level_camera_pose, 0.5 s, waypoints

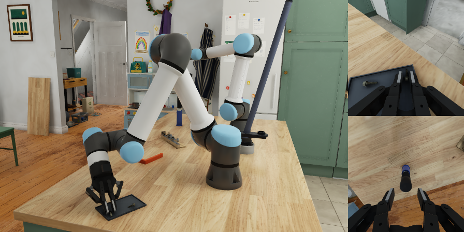R 46 247 2058, 0 100 0, -60 0 -80, 50. L -210 494 866, 35 66 -67, -89 0 -46, 15. Camera 522, 0 21 98, 100 -1 0
R512562764500600500440500420050 L447624466535566433411500454015

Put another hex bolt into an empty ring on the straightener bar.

R512562764499600500440500420050 L447624466534566434411500454006
